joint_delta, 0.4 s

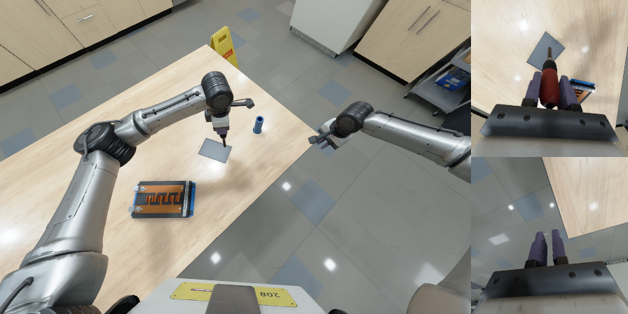R joints 91 55 -113 98 87 -67 -81, 519 -340 159, 0 0 -100, 83 56 0, 13. L joints 69 23 -71 96 72 -102 -14, 526 70 232, 0 1 -100, -99 -15 0, 30. Torso joints 369. Base. Camera 216 3 732, 36 2 -93, 5 -100 0

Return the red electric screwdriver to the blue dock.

R500499500499501499500500 L500501501501500500500470 B500500397
